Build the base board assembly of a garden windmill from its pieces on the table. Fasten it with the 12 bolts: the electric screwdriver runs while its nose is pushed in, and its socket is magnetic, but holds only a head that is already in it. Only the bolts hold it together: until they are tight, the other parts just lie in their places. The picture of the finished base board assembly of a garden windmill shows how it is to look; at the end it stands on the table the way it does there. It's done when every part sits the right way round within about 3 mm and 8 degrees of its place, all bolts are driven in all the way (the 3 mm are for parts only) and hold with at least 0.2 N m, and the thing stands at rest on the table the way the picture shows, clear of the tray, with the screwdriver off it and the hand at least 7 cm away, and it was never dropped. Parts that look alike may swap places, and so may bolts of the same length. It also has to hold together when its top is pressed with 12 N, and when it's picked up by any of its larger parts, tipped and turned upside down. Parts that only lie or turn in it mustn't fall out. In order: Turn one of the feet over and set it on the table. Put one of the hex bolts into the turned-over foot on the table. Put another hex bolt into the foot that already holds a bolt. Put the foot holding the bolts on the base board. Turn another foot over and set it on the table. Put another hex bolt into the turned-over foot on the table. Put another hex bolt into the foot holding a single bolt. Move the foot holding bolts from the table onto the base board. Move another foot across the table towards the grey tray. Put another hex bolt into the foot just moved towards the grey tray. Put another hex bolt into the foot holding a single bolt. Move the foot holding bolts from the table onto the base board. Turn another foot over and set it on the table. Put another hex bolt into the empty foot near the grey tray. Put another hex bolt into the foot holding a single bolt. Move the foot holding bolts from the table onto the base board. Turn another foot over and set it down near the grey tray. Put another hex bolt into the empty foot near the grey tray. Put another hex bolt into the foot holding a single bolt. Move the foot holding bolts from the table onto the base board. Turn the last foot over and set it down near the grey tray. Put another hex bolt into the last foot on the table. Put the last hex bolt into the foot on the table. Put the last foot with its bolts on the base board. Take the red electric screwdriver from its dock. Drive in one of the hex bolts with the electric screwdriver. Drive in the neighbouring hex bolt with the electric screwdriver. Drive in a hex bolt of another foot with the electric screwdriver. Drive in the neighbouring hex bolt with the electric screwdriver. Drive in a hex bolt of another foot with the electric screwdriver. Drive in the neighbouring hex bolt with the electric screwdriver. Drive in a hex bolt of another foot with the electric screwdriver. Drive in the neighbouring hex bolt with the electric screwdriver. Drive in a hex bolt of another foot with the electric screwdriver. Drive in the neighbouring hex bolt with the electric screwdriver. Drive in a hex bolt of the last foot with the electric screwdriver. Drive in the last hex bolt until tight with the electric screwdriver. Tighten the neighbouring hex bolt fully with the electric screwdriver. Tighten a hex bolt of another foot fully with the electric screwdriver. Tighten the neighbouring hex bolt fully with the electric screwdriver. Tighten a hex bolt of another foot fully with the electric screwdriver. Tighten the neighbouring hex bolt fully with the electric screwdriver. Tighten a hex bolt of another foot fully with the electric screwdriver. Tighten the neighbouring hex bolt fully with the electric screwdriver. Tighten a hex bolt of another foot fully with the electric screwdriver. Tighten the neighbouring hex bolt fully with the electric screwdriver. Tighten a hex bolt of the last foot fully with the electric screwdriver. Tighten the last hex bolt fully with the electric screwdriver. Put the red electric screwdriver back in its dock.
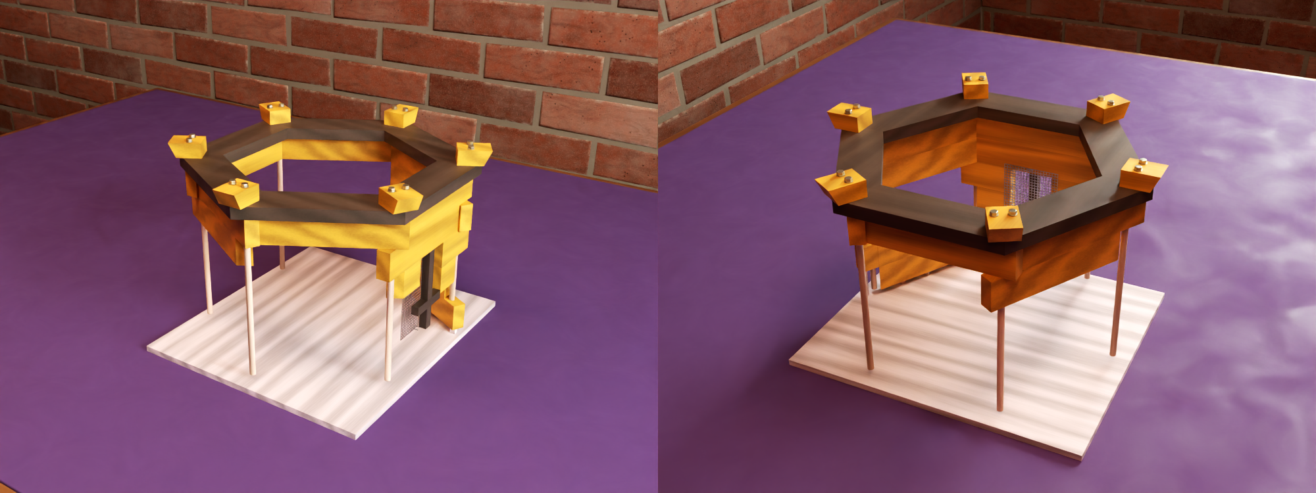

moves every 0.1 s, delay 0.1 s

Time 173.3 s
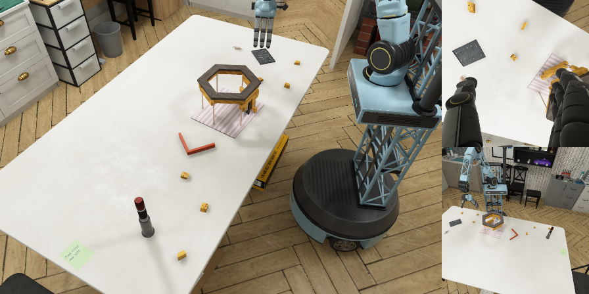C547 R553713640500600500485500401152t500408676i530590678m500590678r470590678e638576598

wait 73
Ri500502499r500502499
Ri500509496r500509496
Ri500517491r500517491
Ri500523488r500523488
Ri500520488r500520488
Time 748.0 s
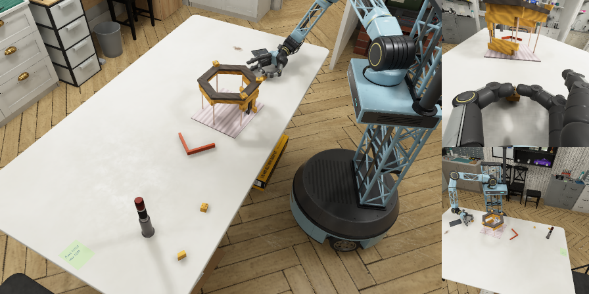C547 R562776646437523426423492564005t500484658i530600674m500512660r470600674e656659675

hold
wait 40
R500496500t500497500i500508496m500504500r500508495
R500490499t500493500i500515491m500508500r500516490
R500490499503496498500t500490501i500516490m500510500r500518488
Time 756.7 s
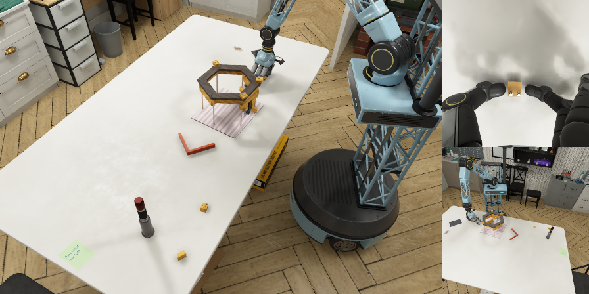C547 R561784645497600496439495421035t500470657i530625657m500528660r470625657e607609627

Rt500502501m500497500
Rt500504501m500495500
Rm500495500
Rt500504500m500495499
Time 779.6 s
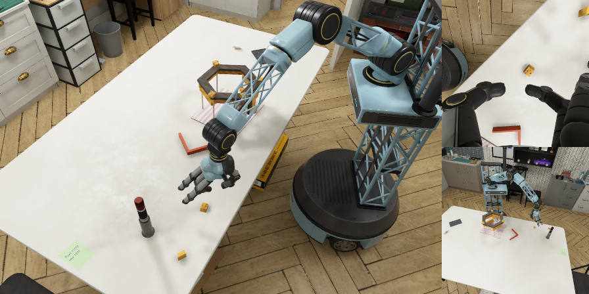C547 R494758439496600498403496476036t500470658i530624658m500529660r470625657e575628504

R480527491500530501500
R480527492500527501500
R483526493500522501500
R487523495499515501500
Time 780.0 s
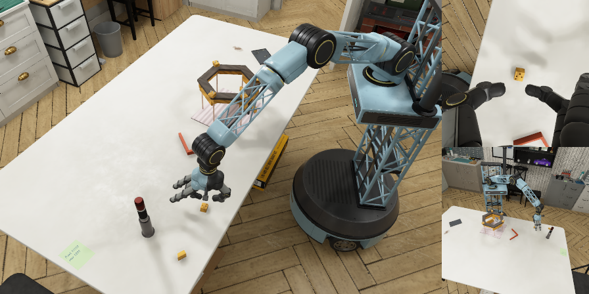C547 R485769436496600501401496517036t500470658i530624658m500529660r470625657e572643495

R491519498499508501500
R495513499
R499507499500500501500
hold
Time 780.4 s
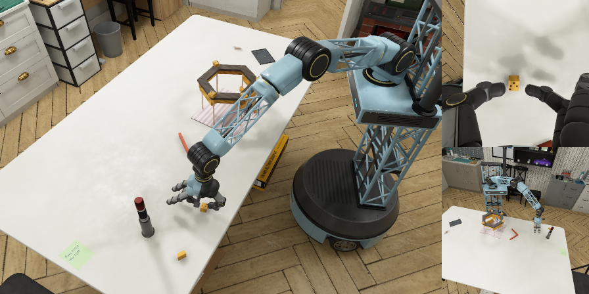C547 R482777435496600501404496527036t500470658i530624658m500529660r470625657e570653492

hold
hold
hold
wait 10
R500503501
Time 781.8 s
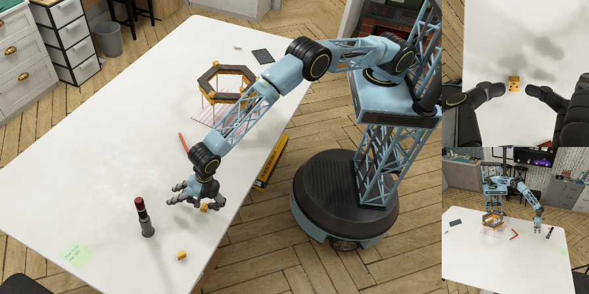C547 R482777435495600501404495527036t500470658i530624658m500529660r470625657e570653491

R500508501
R500511501
R501510501500501500500e497506502
R501508501
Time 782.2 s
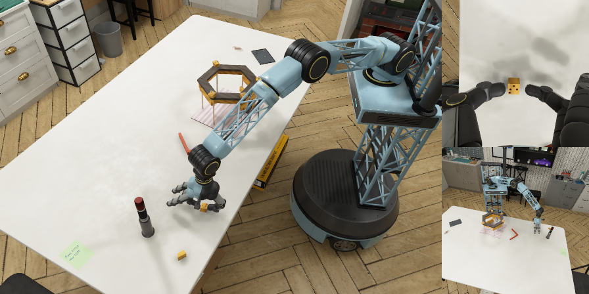C547 R482780435495600501404495527036t500470658i530624658m500529660r470625657e569655491

R500507501
R500506500
R500505500
R500503501
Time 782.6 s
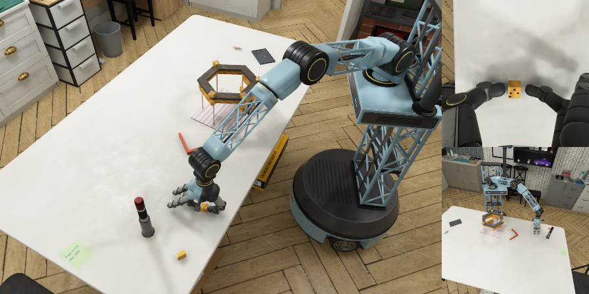C547 R482783435495600501404495528036t500470658i530624658m500529660r470625657e568657492

R500502501
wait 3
Rt500499501
hold
Rt500502501m500498500
Rt500505501m500495500
Rt500505500m500495500
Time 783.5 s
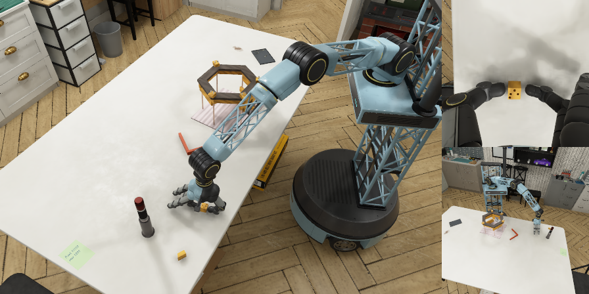C547 R482784435495600501404495528035t500470658i530624658m500528660r470625657e568657492

Rm500495500
Rt500503500m500495500
Rm500495500
Rt500503500m500495500
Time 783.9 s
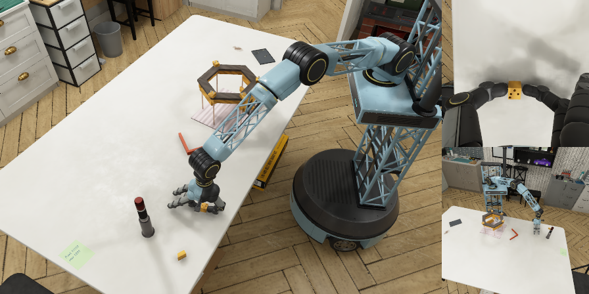C547 R482784435495600501404495528025t500474658i530624658m500522660r470625657e568657492

Rt500503500m500498500
Rt500500499i500500499m500498499r500499501
Ri500498502m500497498r500494505
Rt500501499i500496503m500496498r500493506
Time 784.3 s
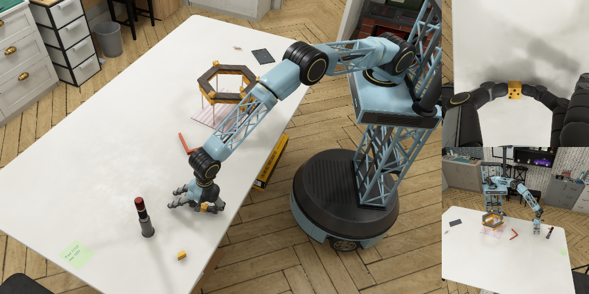C547 R482784435495600501404495528021t500476658i530623659m500520661r470625657e568657492

Ri500497502r500492506
Ri500498502r500493506
Rr500493505
Ri500503498
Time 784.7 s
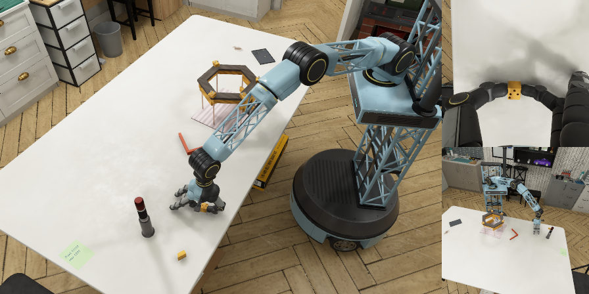C547 R482784435495600501404495528021t500475657i530614666m500519660r470616664e568657492

Rr500499500
Ri500501499r500498501
hold
hold
Ri500498501
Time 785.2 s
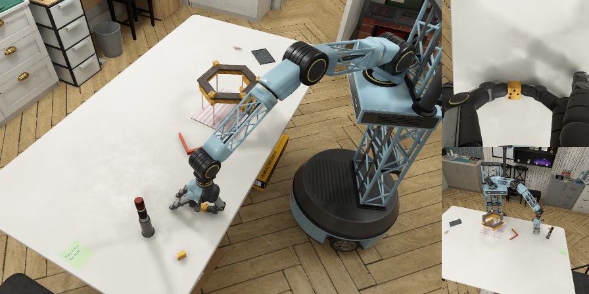C547 R482784435495600501404495528021t500475657i530616664m500519660r470612667e568657492

hold
Ri500497502
Ri500496503
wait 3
Ri500499500
hold
hold
Ri500499501
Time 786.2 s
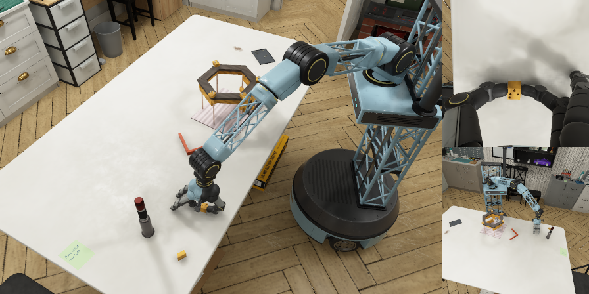C547 R482784435495600501404495528021t500475657i530611667m500519660r470611667e568657492

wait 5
Rt500501500
hold
hold
hold
R500499501
R501493502
R501484505t500502500
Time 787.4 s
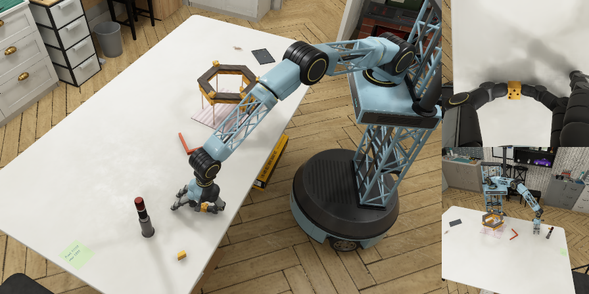C547 R482783435495600501404495528021t500475657i530611668m500519660r470611667e568657492

R499474514500502500500
R498470526500504500500
R498469537500506500500
R499469543500507499500
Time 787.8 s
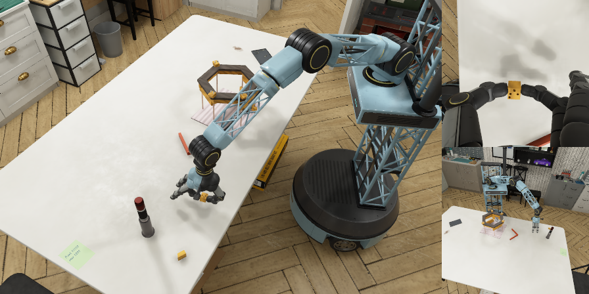C547 R482773443494600501405494531020t500475658i530611668m500519660r470611668e570648495

R500469545500508499500
R499470546500509499500
R499471547500510499500
R499472548501510499500
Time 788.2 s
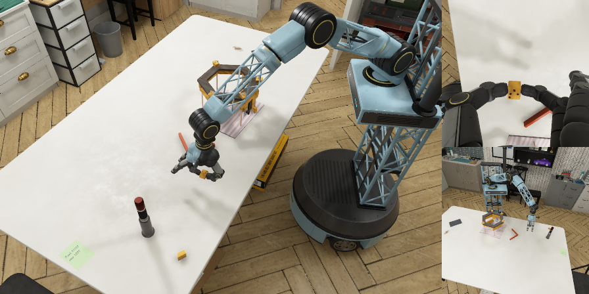C547 R482759464495600501411495544020t500475658i530611668m500519660r470611668e573628508

R499473547501511499500
R499473546500511499500
R498473547500511500500
R499473547501511500500
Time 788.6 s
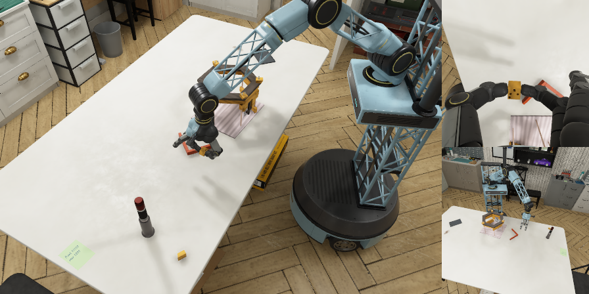C547 R482749482495600502418495556020t500475658i530611668m500519660r470611668e575620515

R500473545501510499500
R500473546501509499500
R502473549500509499500
R506473548500509500500
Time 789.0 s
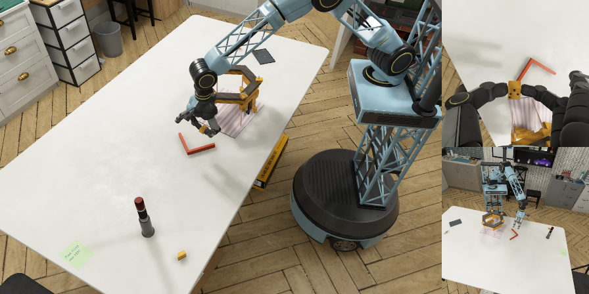C547 R482738501496600503427495568020t500475658i530611668m500519660r470611668e580610524

R509474548500507500500
R511473549501505499500e515477526
R513473550501503499500
R516474549
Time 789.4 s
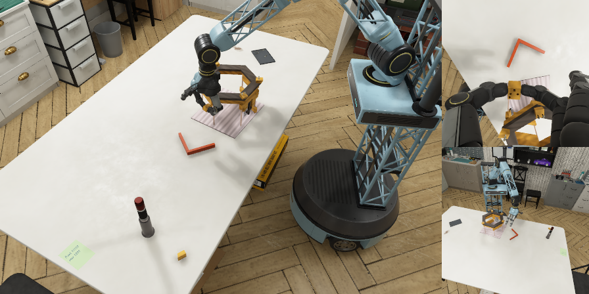C547 R486727521496600504433495574020t500475658i530611668m500519660r470611668e586600534

R519475547499500500500
R520475547498500502500
R521476547494499506500
R521477544490499510500
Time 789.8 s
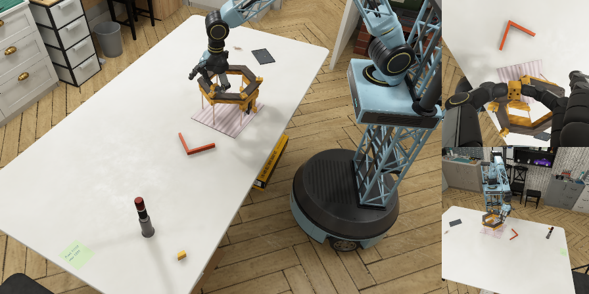C547 R494716541493600501434495575020t500475658i530611668m500519660r470611668e596589545

R519479541488499511500
R516482537488500512500e535480527
R514486531489500511500e531484519
R514488526489499511500e527487517
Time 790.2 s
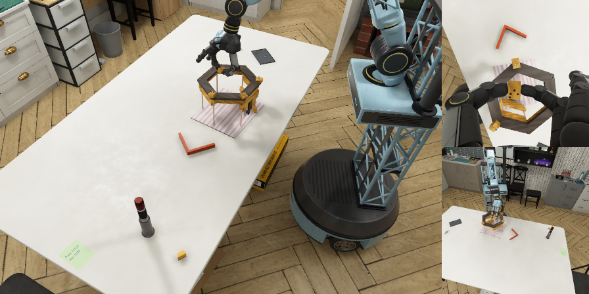C547 R502708557476596485434495575020t500475658i530611668m500519660r470611668e612578559

R513489525489499510500
R511489524490500509500
R510490522490500509500
R510491520490499509500
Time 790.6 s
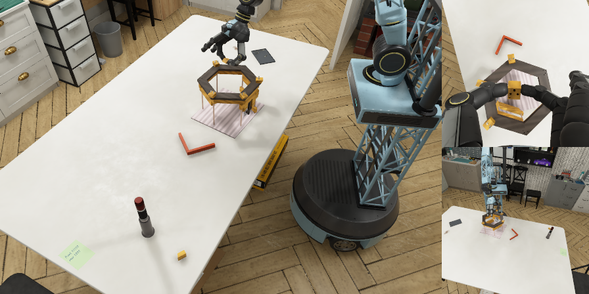C547 R506703567463589472434496575020t500475658i530611668m500519660r470611668e623574567

R509491521490500509500
R509491520490500509500m500498500
R510490520490499510500t500502499
R511490522490499511500
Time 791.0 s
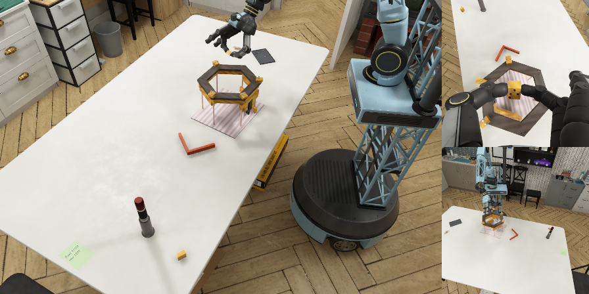C547 R510699575452578460434497575021t500475658i530610668m500519660r470611668e629573575

R513490524488500512500m500496499
R514491528486500513500t500502499
R516492534484499515500
R518497540482499517500
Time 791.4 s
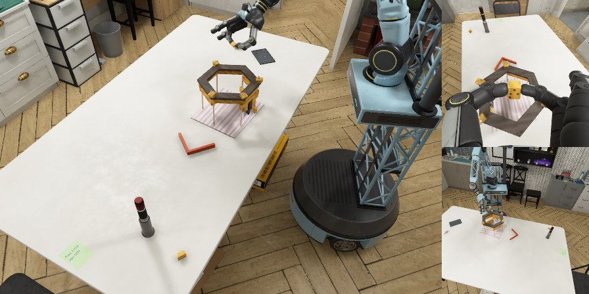C547 R516694585440561449434497575020t500475657i530610668m500519661r470611668e634573584

R519509541482499518500
R516521537482499517500e474531553
R512530526484500515500e465537547
R507534514487500513500
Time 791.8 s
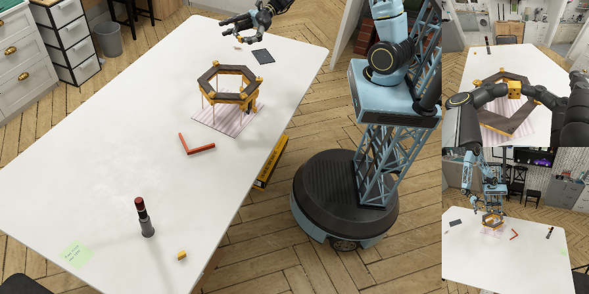C547 R523698601428531437434499575020t500475657i530611668m500519661r470611668e630581603

R505536507488499511500
R503537505489499510500
R501538501490500509500
R500538498492500508500
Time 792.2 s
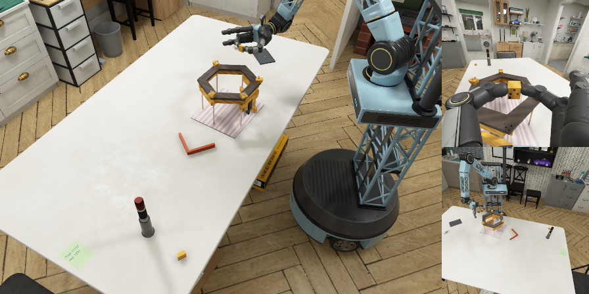C547 R524714604425507434434499575020t500475657i530610668m500519661r470611668e616603627

R501534497494500506500
R500526498
R501514499
R501506499
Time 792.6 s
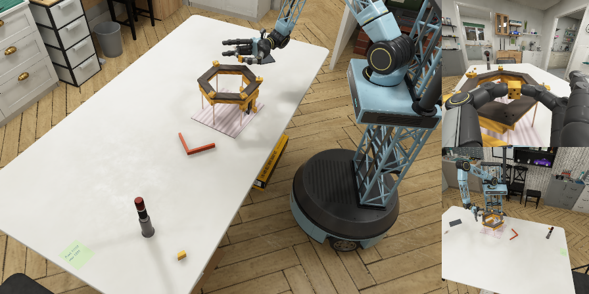C547 R524725603425499434434500575020t500475657i530610668m500519661r470611668e612615636

R500502500
hold
Rt500502500
hold
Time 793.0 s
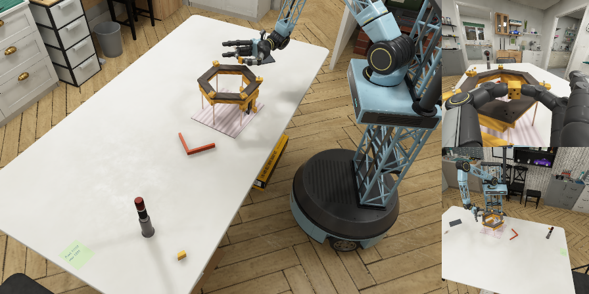C547 R524725603425499434434500575020t500475657i530610668m500519661r470611668e611616636

Rm500496498
hold
hold
hold
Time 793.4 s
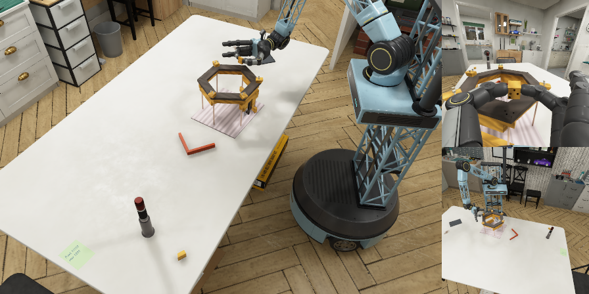C547 R524725603425499434434500575020t500475658i530610668m500519660r470611668e611616636

R500504500
R500509500500500499500
R500511500
R500509500500499499500
R500507500501500499500
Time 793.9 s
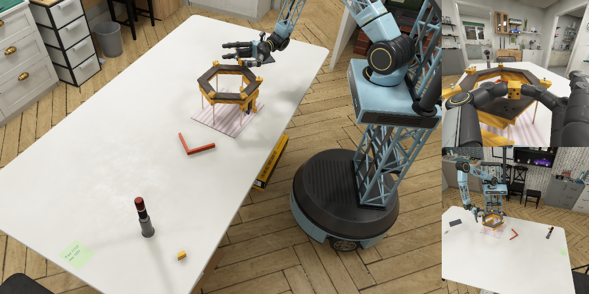C547 R524728603425500434434500575020t500475658i530610668m500519660r470611668e610618637

R500505500501500499500
R500504500
R500504500
R500503500t500502499
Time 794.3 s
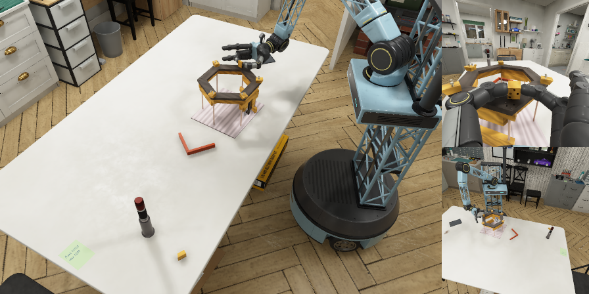C547 R524731603425501433433501575020t500475658i530610668m500519660r470611668e609620638

R500502500
R500501500500500499500
hold
Rt500502499
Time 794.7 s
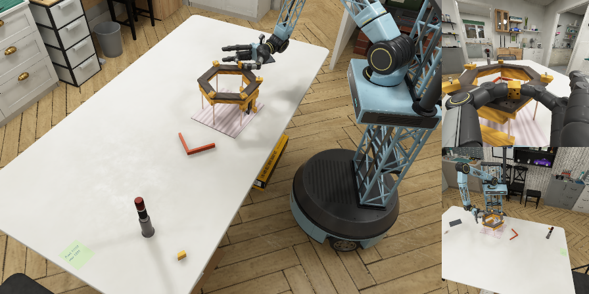C547 R524732603425501433433501575017t500476658i530610668m500517660r470611668e609621638

Rm500498499
hold
Rt500501500m500499500
Rt500499500m500499500
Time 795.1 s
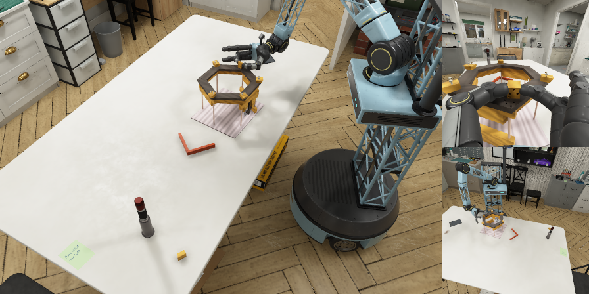C547 R524732603425502433433501575017t500476657i530610668m500516659r470611668e609620638

Rm500501500
hold
Rt500498500i500503498m500504500r500503498
Rt500495500i500508494m500508500r500508494
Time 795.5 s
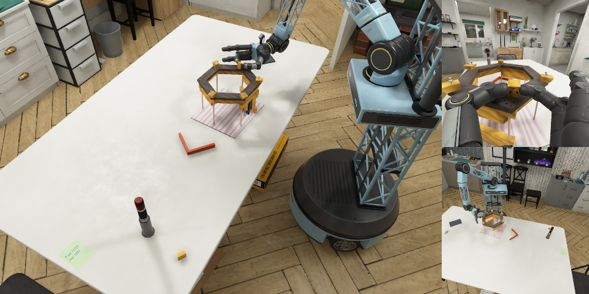C547 R524732603425502433433501575018t500476658i530610668m500517660r470611668e609620638

Rt500493500i500511492m500509500r500511492
Rt500495500i500510492r500510493
Rt500498500r500507495
Ri500503497
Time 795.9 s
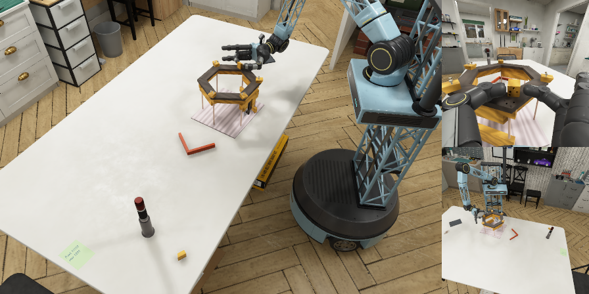C547 R524732603425502433433501575032t500470657i530621660m500526660r470621660e609620638

Ri500505496m500501500
Rr500501499
Ri500504497r500501499
Ri500501499
